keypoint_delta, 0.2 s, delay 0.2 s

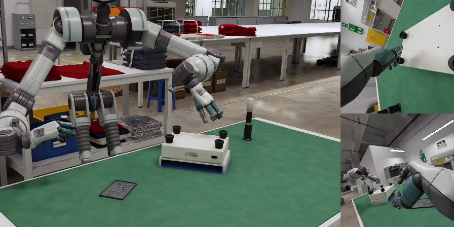R -370 529 1595, 69 36 63, 69 -58 -43, 15, tips 24 33 133, 26 82 135, 8 55 93. L 208 537 1939, 39 87 30, -54 -5 84, 0, tips 83 -118 99, 33 -92 126, 7 -97 133. Base. Camera 715, 1 26 97, 100 -3 0

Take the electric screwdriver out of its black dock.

R536505484469509514458536525t500510500i501491500m500500500 L558514552529470526531471527t500500500i500500500m500500500 B500500500
